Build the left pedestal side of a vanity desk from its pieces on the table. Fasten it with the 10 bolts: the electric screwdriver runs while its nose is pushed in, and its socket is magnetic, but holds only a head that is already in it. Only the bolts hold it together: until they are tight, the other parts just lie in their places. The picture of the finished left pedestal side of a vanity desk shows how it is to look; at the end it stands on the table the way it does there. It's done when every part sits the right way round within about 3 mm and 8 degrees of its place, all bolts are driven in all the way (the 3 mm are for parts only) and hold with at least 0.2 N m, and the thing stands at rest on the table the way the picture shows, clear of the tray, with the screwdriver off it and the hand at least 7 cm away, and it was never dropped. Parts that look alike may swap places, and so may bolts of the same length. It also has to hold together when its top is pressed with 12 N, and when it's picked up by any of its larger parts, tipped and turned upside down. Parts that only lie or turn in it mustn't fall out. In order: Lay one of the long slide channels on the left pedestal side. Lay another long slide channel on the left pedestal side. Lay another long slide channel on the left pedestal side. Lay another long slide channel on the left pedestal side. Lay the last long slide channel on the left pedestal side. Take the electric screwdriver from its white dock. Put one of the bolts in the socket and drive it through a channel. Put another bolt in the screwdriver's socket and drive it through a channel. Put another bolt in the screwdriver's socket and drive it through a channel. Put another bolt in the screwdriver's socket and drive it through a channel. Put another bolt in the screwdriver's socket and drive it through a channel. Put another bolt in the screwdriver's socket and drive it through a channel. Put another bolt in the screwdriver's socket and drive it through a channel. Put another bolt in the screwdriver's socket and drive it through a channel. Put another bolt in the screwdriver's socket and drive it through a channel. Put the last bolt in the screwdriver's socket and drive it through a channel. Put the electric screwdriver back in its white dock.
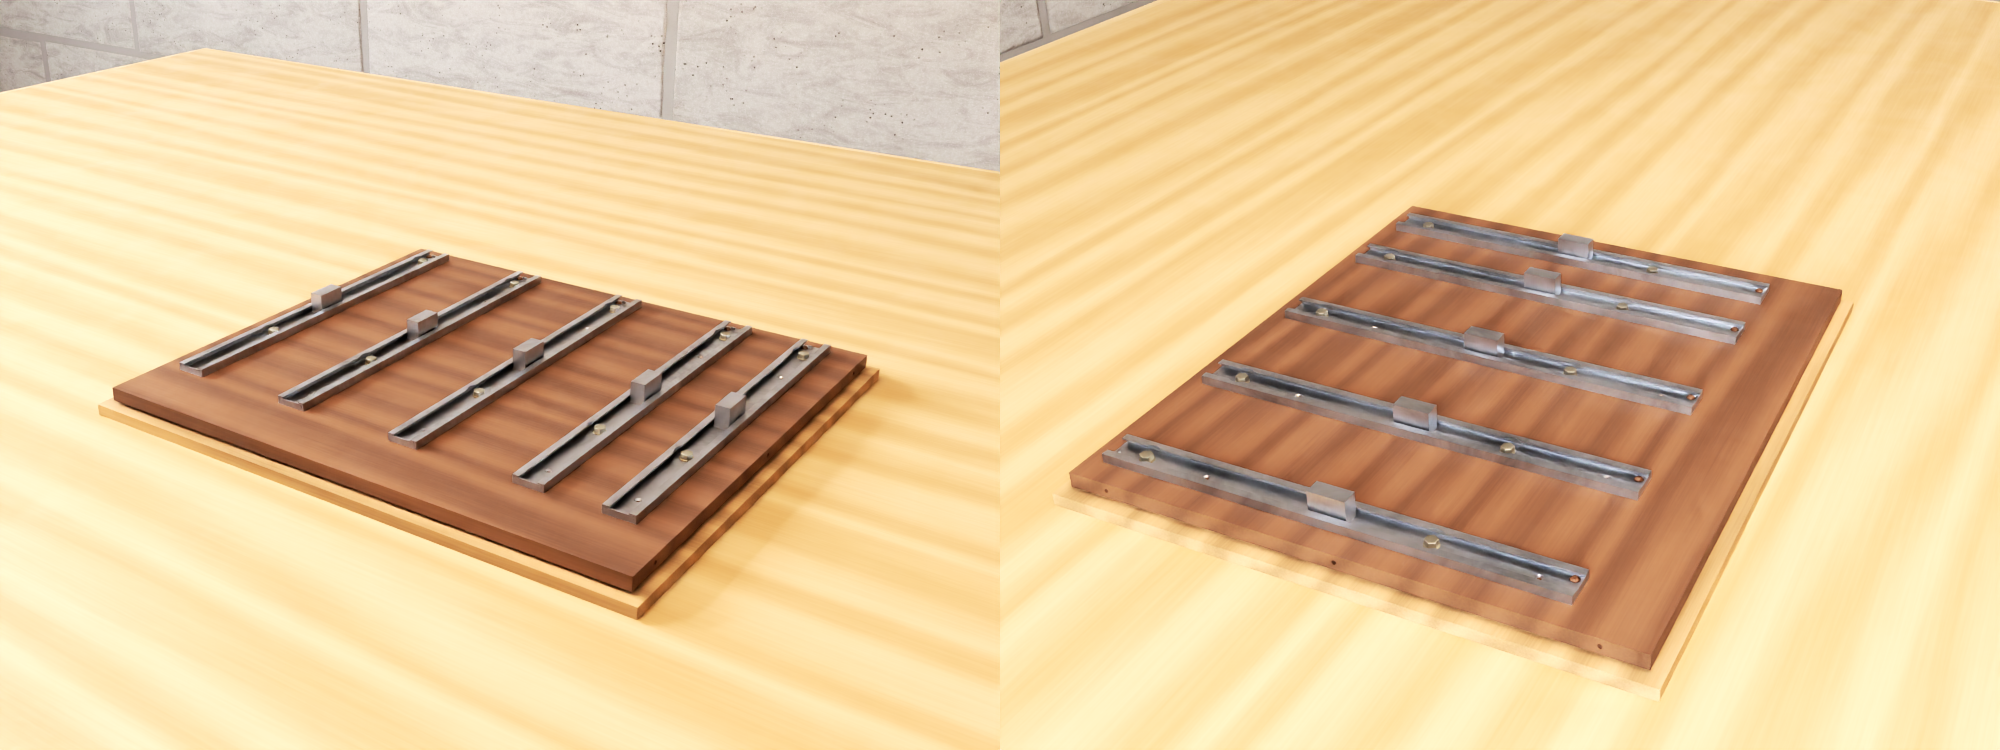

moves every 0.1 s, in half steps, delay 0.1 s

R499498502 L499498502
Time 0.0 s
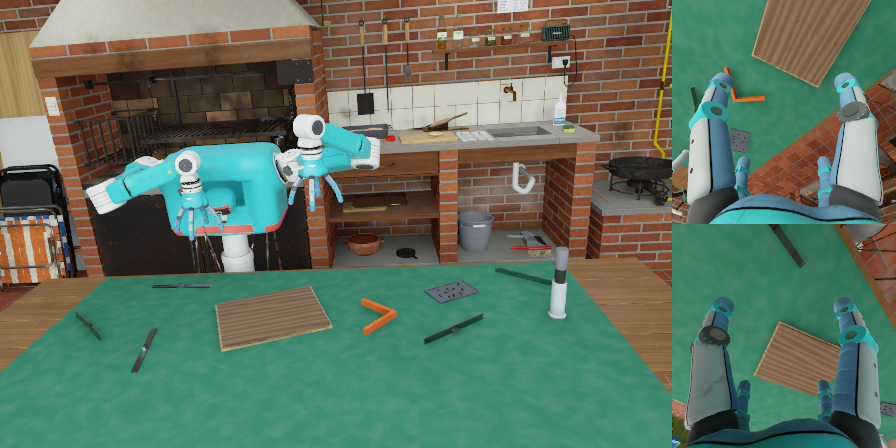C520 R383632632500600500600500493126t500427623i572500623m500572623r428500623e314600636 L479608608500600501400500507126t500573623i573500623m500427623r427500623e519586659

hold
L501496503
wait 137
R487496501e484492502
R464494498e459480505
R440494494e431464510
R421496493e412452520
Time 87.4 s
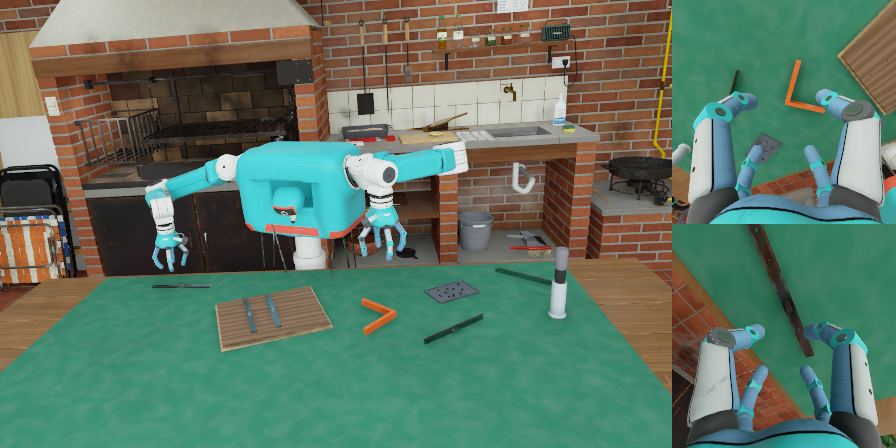C520 R342676668498600503405499469060t500464623i537500623m500537623r463500623e319627735 L526637570500600501404500473081t500551624i544500624m500456624r456500624e579586617

R510498482501430498500 L567568500500446500500t500491500i495500500m500505500r505500500
R510498482501430498500 L567568500500446500500t500491500
R510500482501430498500 L566570502498446499500t500497499i492500498m500508498r508500498
R510502482499430497500 L568570502498446499500t500489498i481500495m500519495r519500495
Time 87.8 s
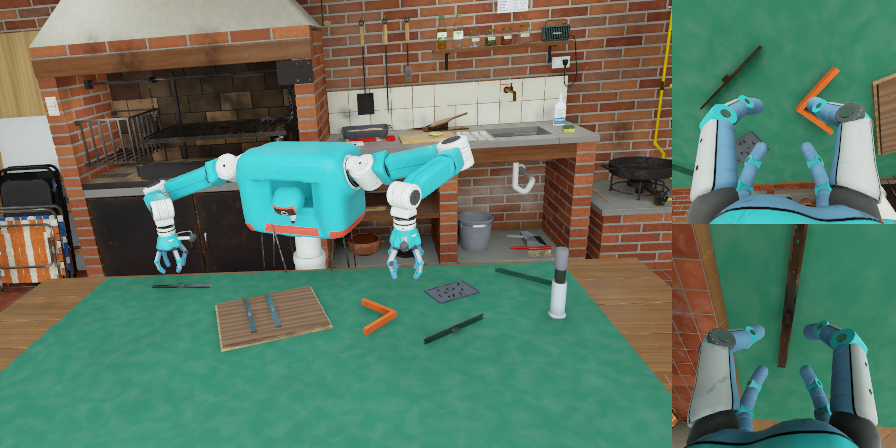C520 R344676664499600503433501426060t500464623i537500623m500537623r463500623e319627730 L541653570499600501423500436064t500540624i538500624m500462624r462500624e584584625

R508502482499430497500 L569568501500448500500t500483495i473500491m500527491r527500491
R508502482501430498500 L571570497500448500500t500498500i505500501m500495501r495500501
R508500482500430500500 L565572499500450500500
R506500481498428499500 L558570502500452500500
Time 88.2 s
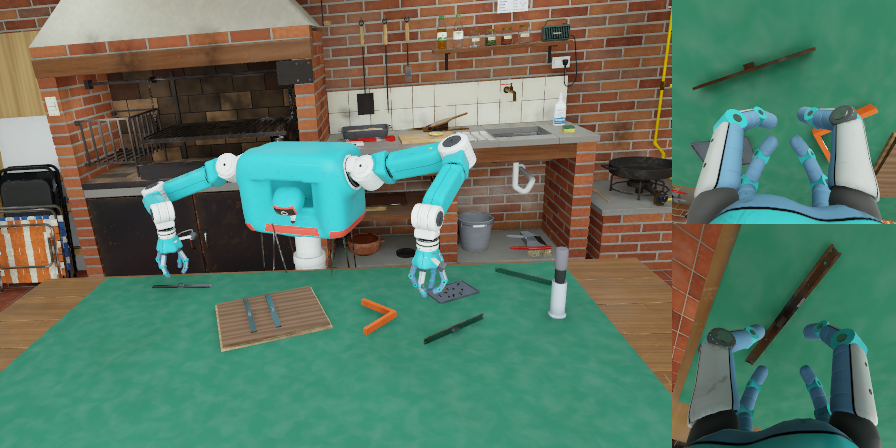C520 R346677659499600502480502402060t500464623i537500623m500537623r463500623e319627726 L556669569499600501454500411040t500530621i523500620m500477620r477500620e586585628

R508500482499430497500 L542550502498464499500t500504501
R508500480501430498500 L530530500499476497500
R508500482498432499500 L518512499501488498500
R507500483498438499500 L506502500500496500500
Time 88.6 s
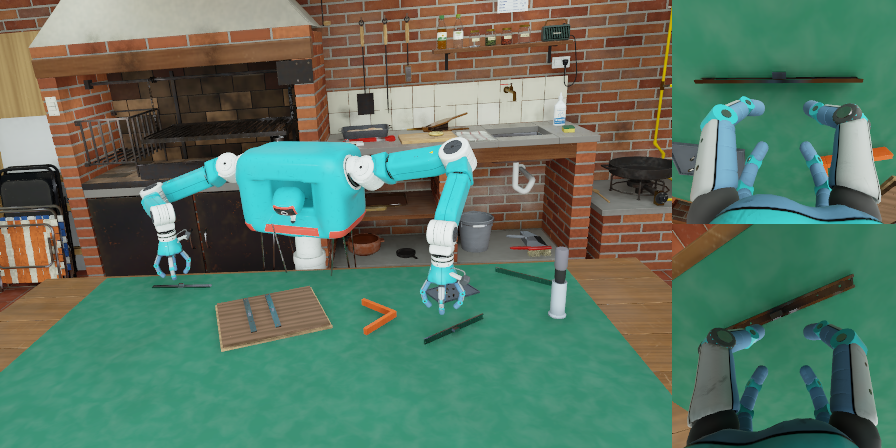C520 R348678655500600501532501405060t500464623i537500623m500537623r463500623e319627721 L564679569500600501477501403059t500536623i536500623m500464623r464500623e587588627

R505500489500452500500
R503500493500466500500
R502498496500482500500
hold
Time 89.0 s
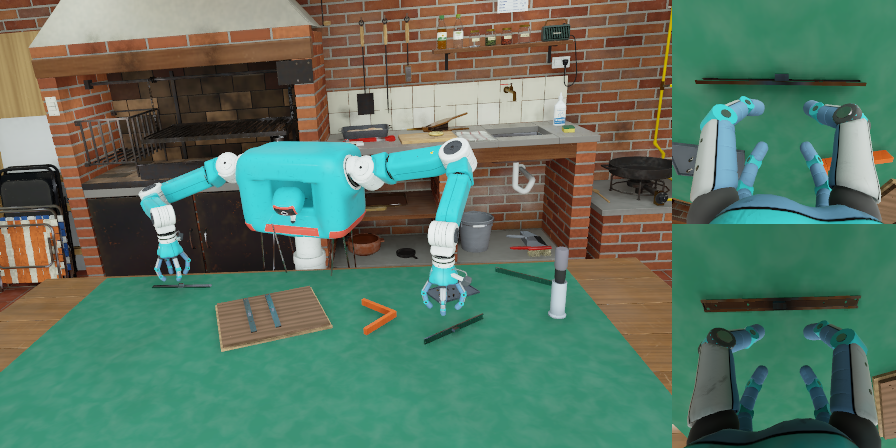C520 R348679652500600500561500421060t500464623i537500623m500537623r463500623e319627719 L565679569499600500478500403060t500537623i537500623m500463623r463500623e587588627

hold
hold
hold
hold
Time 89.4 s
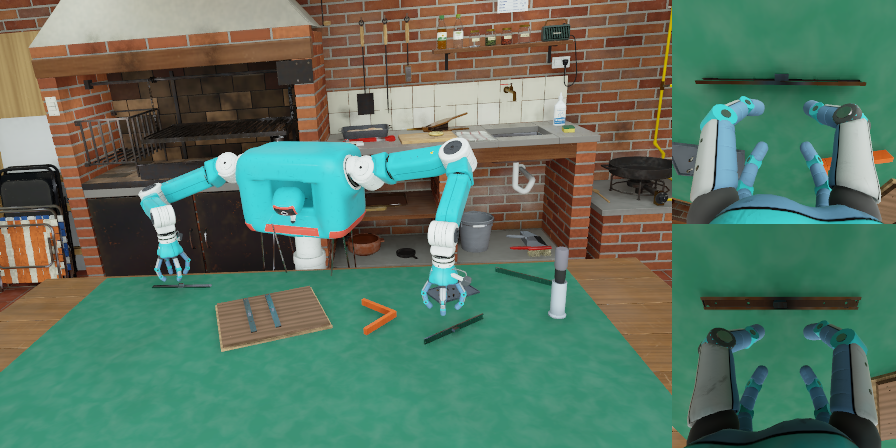C520 R348679652500600500561501421060t500464623i537500623m500537623r463500623e319627718 L565679569500600500477500403060t500537623i537500623m500463623r463500623e587588627

hold
hold
hold
hold
